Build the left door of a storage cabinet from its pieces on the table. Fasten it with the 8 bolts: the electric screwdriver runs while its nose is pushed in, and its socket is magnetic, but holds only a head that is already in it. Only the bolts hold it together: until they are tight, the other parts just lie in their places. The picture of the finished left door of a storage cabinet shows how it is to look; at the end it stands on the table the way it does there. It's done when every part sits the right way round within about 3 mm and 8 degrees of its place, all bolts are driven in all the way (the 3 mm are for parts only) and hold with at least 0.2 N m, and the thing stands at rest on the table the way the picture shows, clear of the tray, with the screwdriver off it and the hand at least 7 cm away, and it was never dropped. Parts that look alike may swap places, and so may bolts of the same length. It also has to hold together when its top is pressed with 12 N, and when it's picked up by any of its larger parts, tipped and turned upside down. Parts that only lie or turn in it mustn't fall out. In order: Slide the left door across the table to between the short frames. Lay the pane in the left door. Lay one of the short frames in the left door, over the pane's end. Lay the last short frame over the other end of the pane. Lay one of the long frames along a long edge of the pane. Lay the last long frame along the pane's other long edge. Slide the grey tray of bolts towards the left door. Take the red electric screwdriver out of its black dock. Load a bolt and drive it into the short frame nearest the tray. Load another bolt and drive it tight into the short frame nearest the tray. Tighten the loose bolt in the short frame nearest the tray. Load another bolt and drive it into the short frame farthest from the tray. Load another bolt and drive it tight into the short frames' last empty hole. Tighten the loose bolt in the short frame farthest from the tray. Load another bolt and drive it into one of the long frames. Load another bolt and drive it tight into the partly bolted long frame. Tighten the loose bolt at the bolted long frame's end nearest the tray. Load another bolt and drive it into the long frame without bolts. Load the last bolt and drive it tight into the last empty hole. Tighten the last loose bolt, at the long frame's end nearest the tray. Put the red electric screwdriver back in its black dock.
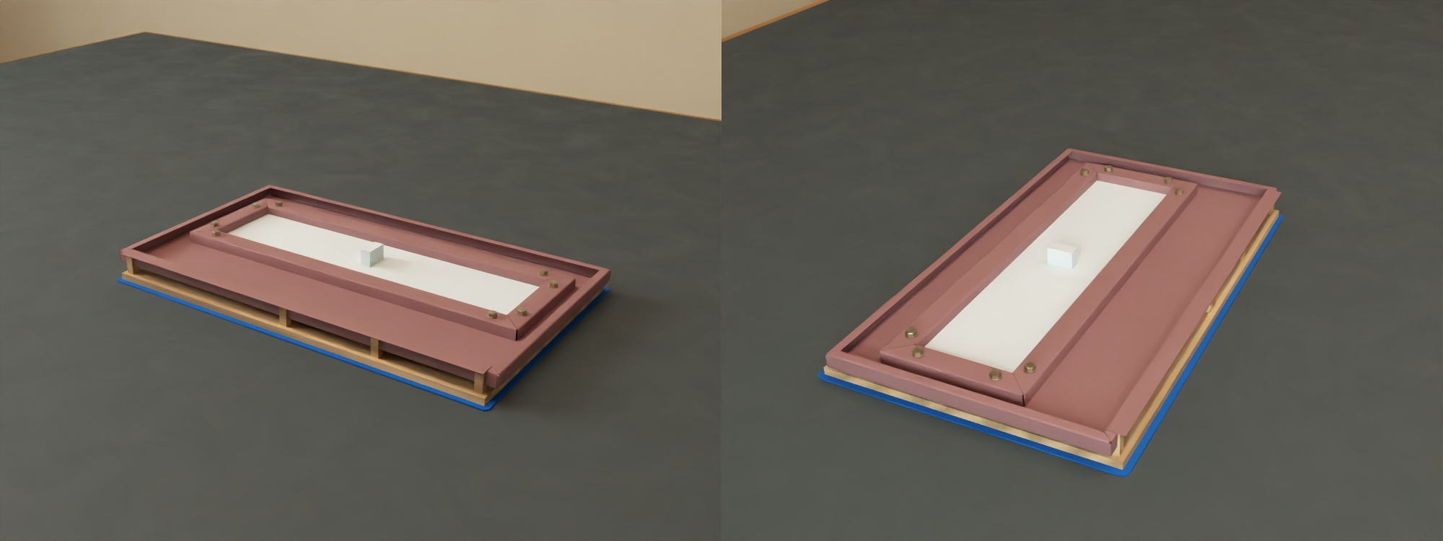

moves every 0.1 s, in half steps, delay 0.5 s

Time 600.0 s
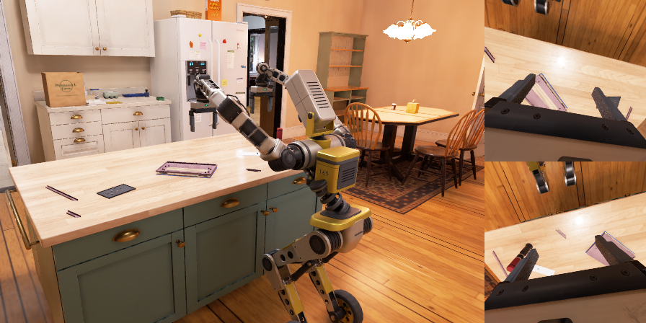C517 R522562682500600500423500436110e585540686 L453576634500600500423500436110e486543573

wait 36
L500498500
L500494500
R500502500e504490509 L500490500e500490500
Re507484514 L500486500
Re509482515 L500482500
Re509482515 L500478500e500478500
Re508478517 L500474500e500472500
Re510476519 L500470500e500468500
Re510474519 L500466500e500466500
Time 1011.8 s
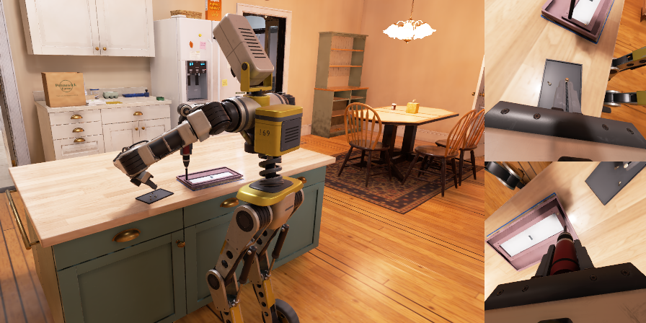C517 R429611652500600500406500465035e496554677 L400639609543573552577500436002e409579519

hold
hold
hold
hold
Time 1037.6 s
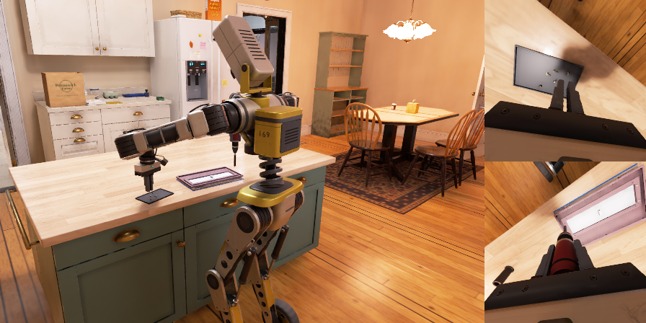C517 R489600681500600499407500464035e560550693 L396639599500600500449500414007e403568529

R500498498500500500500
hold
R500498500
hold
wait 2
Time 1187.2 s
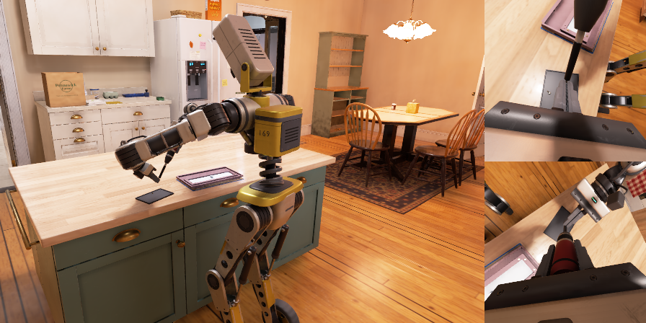C517 R416601630463582456416450477035e503568678 L402632613543574552577500436002e406574520

R500498500514466518500
R500498500508480510500
R500498500
hold
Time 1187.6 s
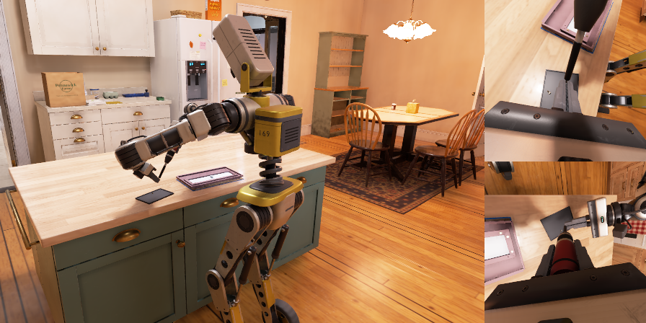C517 R416601630463582456448442436035e503567679 L402632613543574552577500436001e406574520

hold
hold
hold
hold
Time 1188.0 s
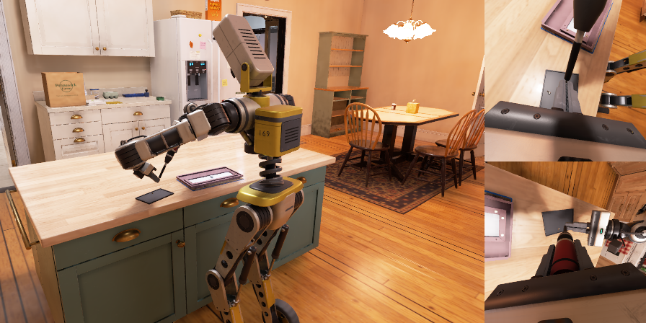C517 R416601630464582455470444423035e503567679 L402632613543574552577500436002e406574520

hold
L500500500
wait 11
L500500500500500500515
L500500500500500500509
hold
hold
hold
hold
R502496500
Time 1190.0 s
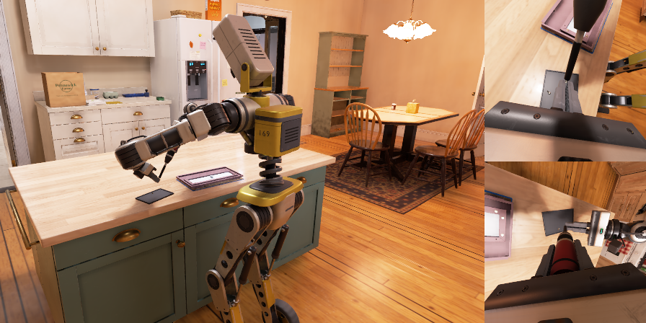C517 R416601630464582455470444423035e503567679 L402632613543574552577500436016e406574520

R503492503
R506488510500502498500 L500500500501502502500
R510488517504508493500 L500502500502508509500
R514490526506516485500 L498504501502516517500
R520494536508526475500 L495506503505530528500
R523498547510534468500 L493508504507544539500
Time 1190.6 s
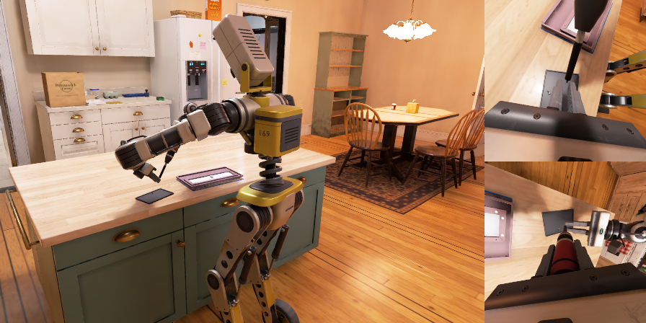C517 R416601630464582455470444423035e503567679 L402632613543574552577500436011e406574520

R526502552513540464500 L490508506505554545500
R525502554518544463500 L490510506505562547500
R525502554521548466500 L488510505503566546500
R522500551522546471500 L488508507501566544500
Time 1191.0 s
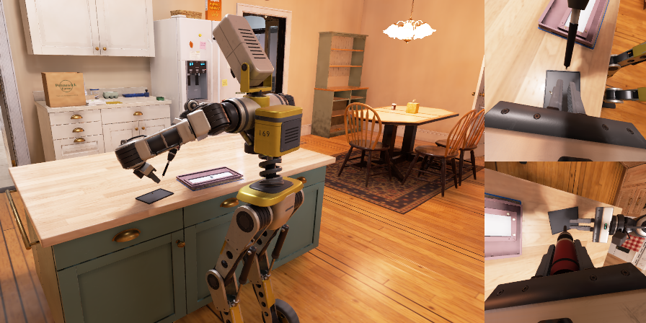C517 R419599635468586461458450424035e504564680 L402633613540577549570508429011e406574521

R521500547521542474500 L488506507498568541500
R517500537518534480500 L486508505496570538500
R511500528511522488500 L488508505495572536500
R506498516508512494500 L490508506492574533500
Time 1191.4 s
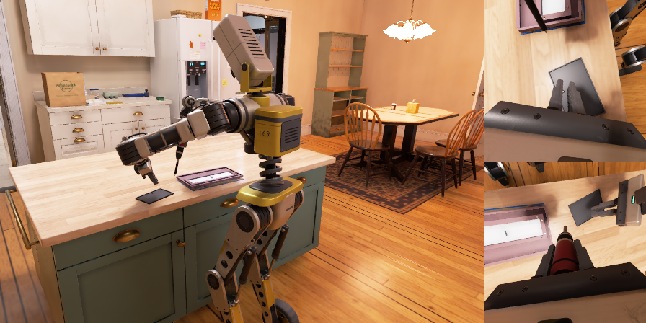C517 R424599646484597480425475439035e501557680 L400635614531588537527529408011e404572526

L488508505488574530500
L488508505487570526500
L490506506487564519500
L491504504488552515500
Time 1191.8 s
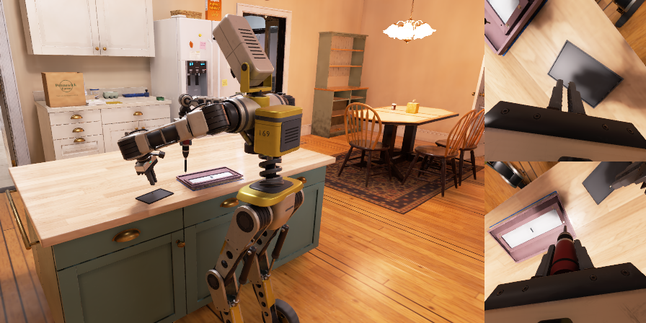C517 R428600656498600498408497461035e498552679 L397637616518596522468527409011e403570534

L496502501491536510500
L498500501495520505500
L500500500498508501500
hold
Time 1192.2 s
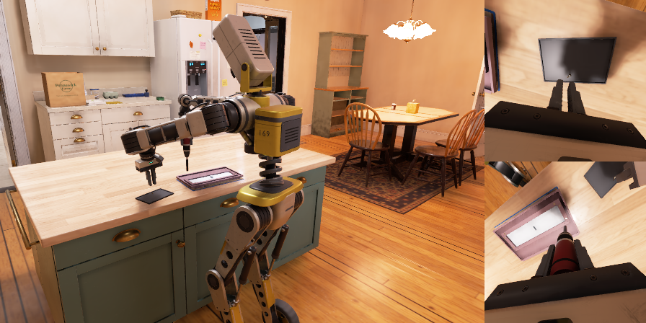C517 R429600657500600500407500464035e498551678 L394638617506600507421509439011e403568543

hold
L500500500
hold
hold
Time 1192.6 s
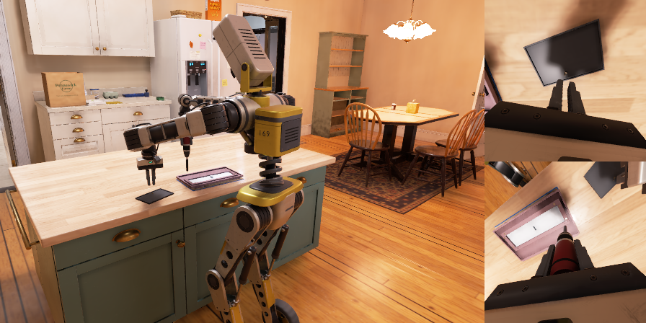C517 R429600657500600500407500464035e498551678 L393639618500600500408500460011e403567548

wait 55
L501508496500502500500
L504520491
L506532485500506500500
L506540483500508502500
L506536485
L504526491500502500500
L501514496
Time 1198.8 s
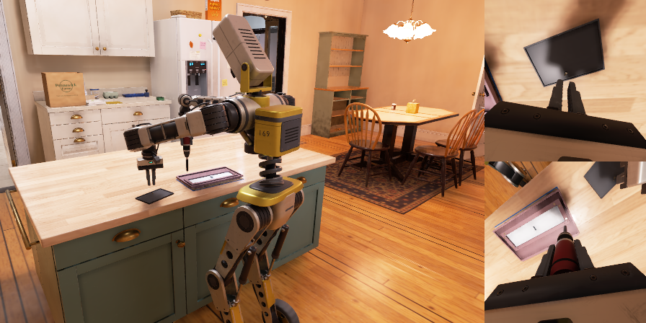C517 R429600657500600500407500464035e498551678 L393639617500600500408500461011e403567548

hold
L502502500
L502500500500500500496
L500500500
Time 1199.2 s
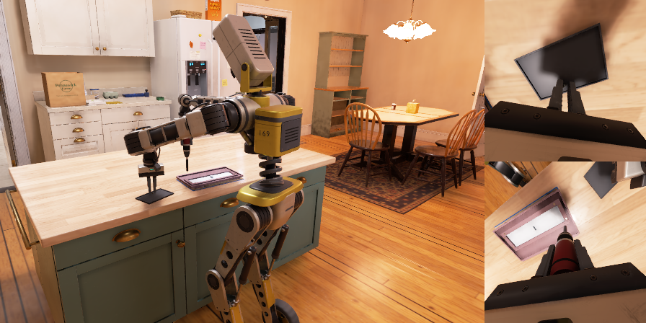C517 R429600657500600500407500464035e498551678 L395647614499600500407499464011e404570546

hold
hold
hold
hold
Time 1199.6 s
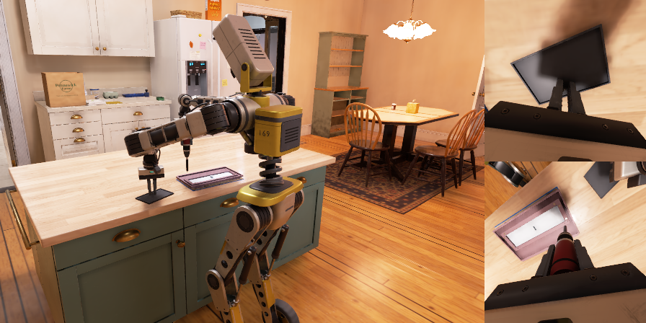C517 R429600657500600500407500464035e498551678 L395649614500600500406500465011e404571546

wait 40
L500498500
L500496500
L500492500500496500500
L503490497500486500500
L510490494500470500500
L517494490500446500500
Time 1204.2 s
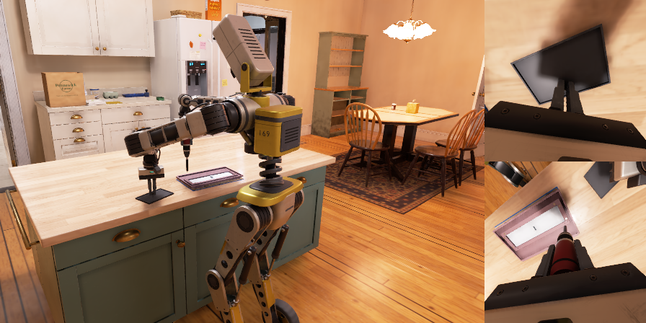C517 R429600657500600500407500464035e498551678 L395649614500600500406500465006e404571546

L520498487500434500500
L518502486500438500500
L515504491500450500500
L507508496500474500500
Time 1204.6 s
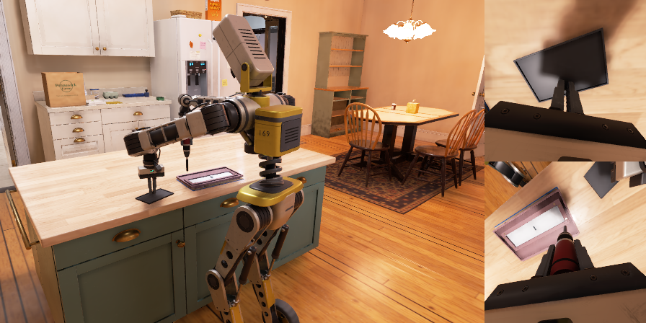C517 R429600657500600500407500464035e498551678 L395647613500600500410500457006e404571545

L502510499500492500500
L500508500
L502506500500500500504
hold
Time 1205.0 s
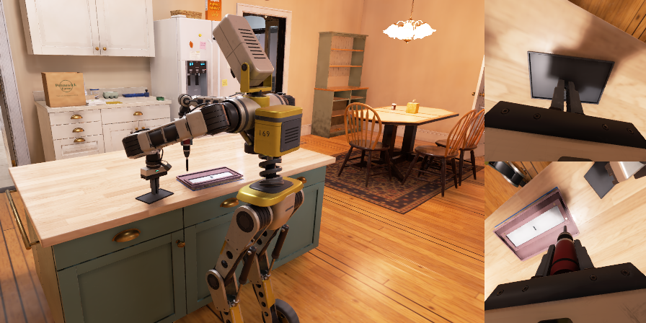C517 R429600657500600500407500464035e498551678 L399647611500600500437500422006e404571542

L500500500
hold
L500498500
L500492502
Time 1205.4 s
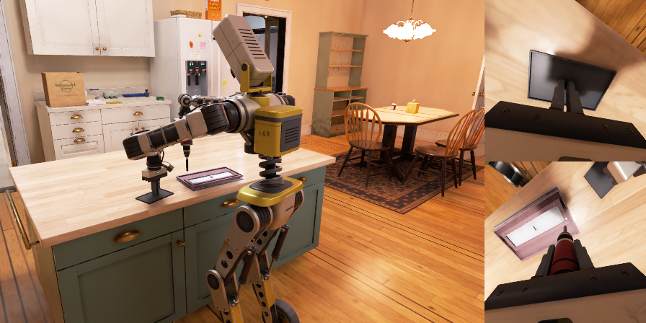C517 R429600657500600500407500464035e498551678 L400649610499600500444500417006e404573542

L495482503500506500500
L490466508500516500500
L486458513500520500503
L486462515500520500500
L489472512500516500496
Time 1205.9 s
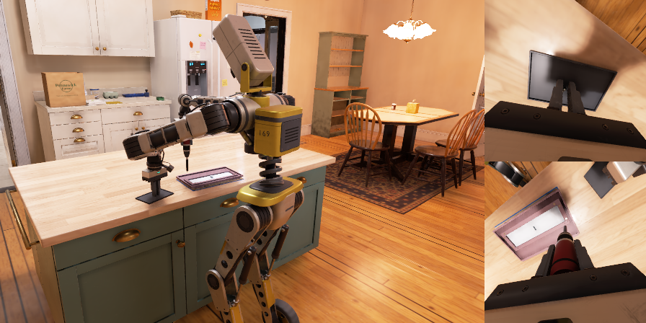C517 R429600657500600500407500464035e498551678 L400649610500600500444500417010e405573542

L493486504500510500500
hold
hold
hold
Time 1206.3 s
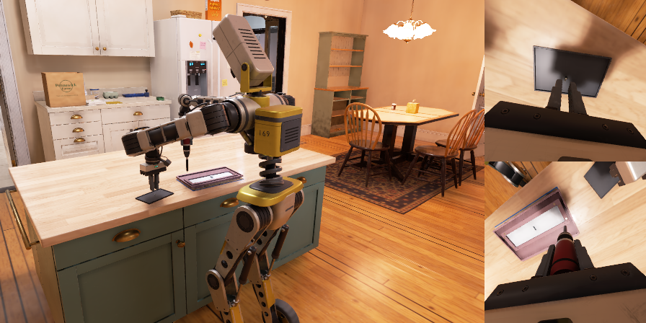C517 R429600657500600500407500464035e498551678 L397642613499600500434500424013e403570542

hold
hold
hold
hold
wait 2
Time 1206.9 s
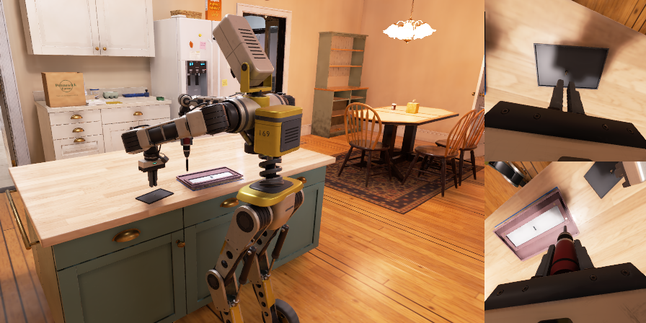C517 R429600657500600500407500464035e498551678 L396639614500600500430500429009e403568544

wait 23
R502504500 L500506500500502500500
R502516500 L500518500500504500500
R502528500 L501532502500508500500
R504534499 L501542502500512500500
R504528499 L500538500500510500500
R502516500 L500526498500506500500
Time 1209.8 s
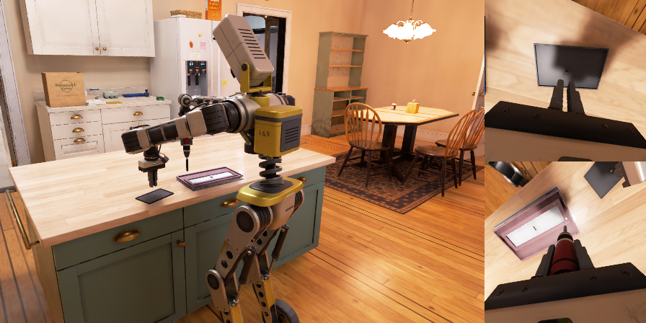C517 R429600657500600500407500464035e498551678 L396639614500600500430500429009e403568543

R500504500 L500514500
R500502498 L500506500500500500491
R499500498 L500502500
hold
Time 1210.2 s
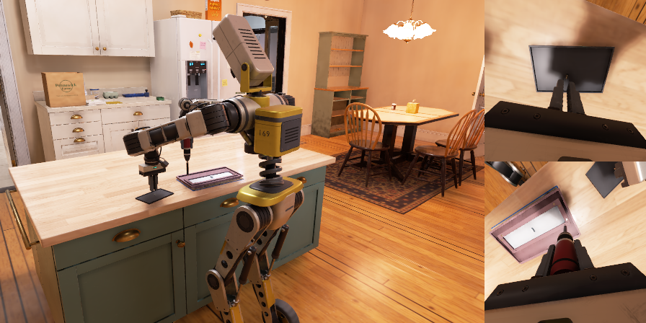C517 R429606657500600500407500464035e498554679 L396645614500600500426500433009e404571545

R499500498
R500500498
hold
R501498502
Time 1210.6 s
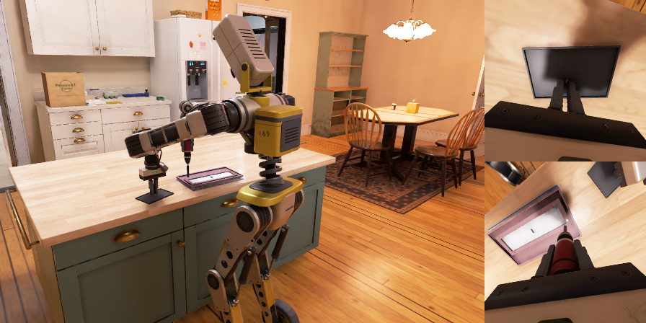C517 R430608657500600500407500464035e499555679 L396649614500600500424500435001e405572546

hold
R497498503
R498498501
R500500498
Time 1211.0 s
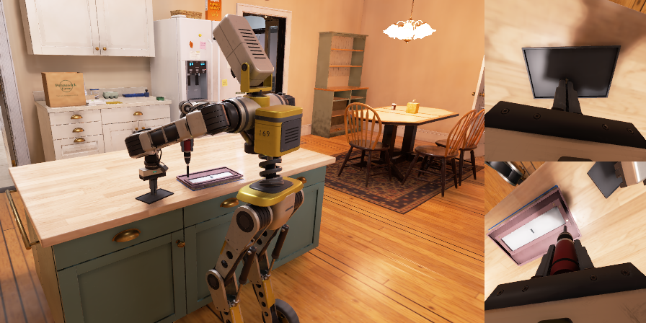C517 R430609657500600500407500464035e498555678 L396649614500600500424500435002e405572546

R501500496
hold
hold
hold
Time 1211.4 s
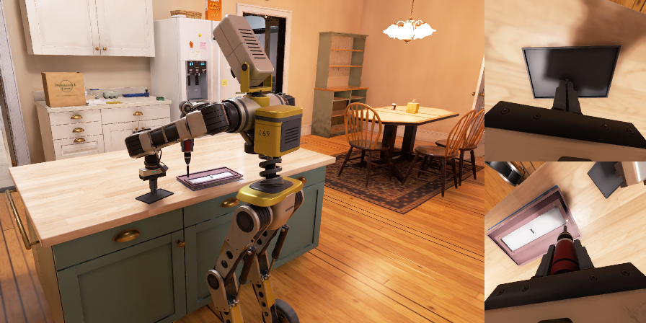C517 R430609657500600500407500464035e499555679 L396649614500600500424500435002e405572546

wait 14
L500498500
R500500500 L500490500
L500480498502492499500
R500500500 L500474498507482496500
L502474499511466488500
R502500499 L505480495513450483500
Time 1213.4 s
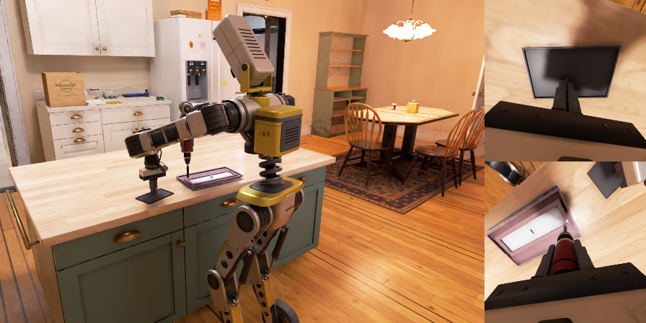C517 R430609657500600500407500464035e498556678 L396649614500600500424500435002e405572546

L508488494514438477500
R501498502 L506494493516430471500
R499498504 L506496493515430467500
R497498503 L506494493511430464500
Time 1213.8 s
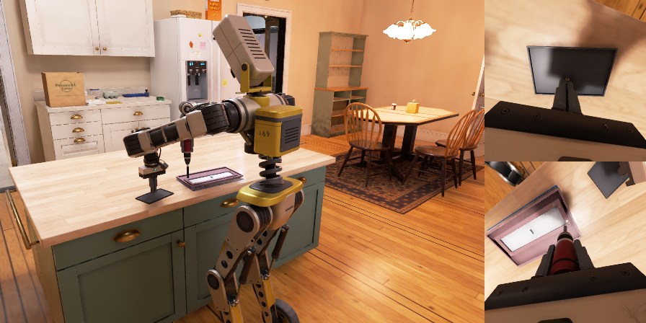C517 R429609657500600500407500464035e498556678 L396645614502600504431504428002e404571542

R496498499 L505494495508432461500e504506462
R499498498 L504494493505434458500
L504492493501436455500
R500500500 L504492493500436452500
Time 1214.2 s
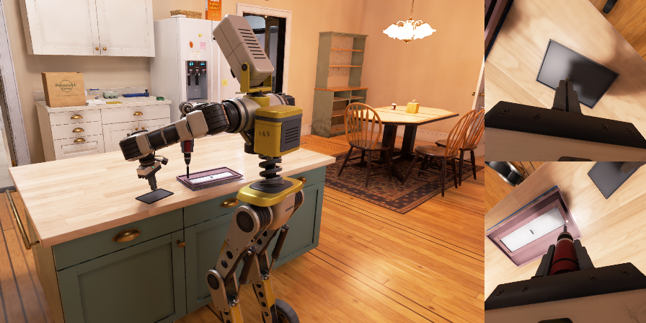C517 R430610657500600500407499464035e499556679 L398642613514598517468521407002e404572534

L503494495499444454500
R500500500 L503494495499452456500
L503494495498466467500
L503498497497480479500
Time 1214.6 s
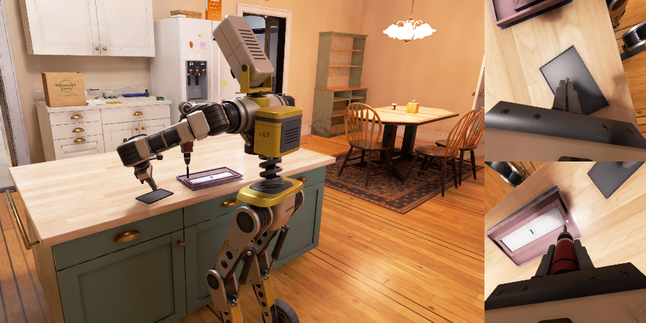C517 R429610657500600500407500464035e498556678 L399641611529589534526527407002e405574526

L500500500499490489500
hold
L500500500
L500500500500500500500
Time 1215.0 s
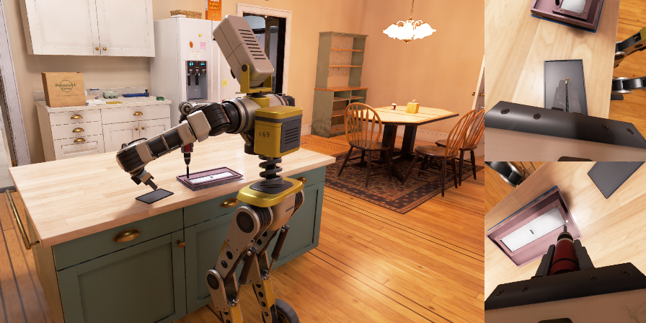C517 R429610657500600500407500464035e498556678 L400639610540577549570509429002e407577520

hold
hold
hold
hold
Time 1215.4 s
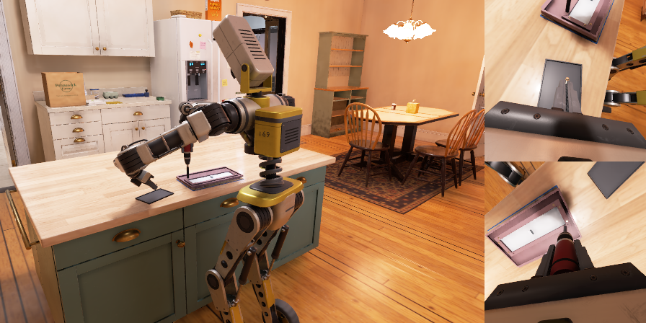C517 R429610657500600500407500464035e498556678 L400639609543573552577500436002e408577519

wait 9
R500502500
R500504500
R500508500
L500500500
R500508500
hold
hold
hold
hold
R500508500
hold
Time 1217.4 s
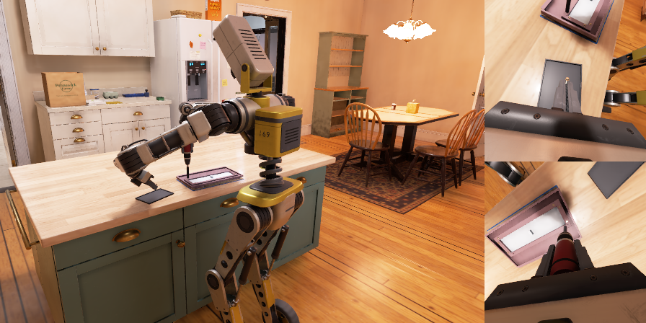C517 R430610657500600500407500464035e498556678 L400639609543573552577500436002e408577519

hold
hold
hold
hold
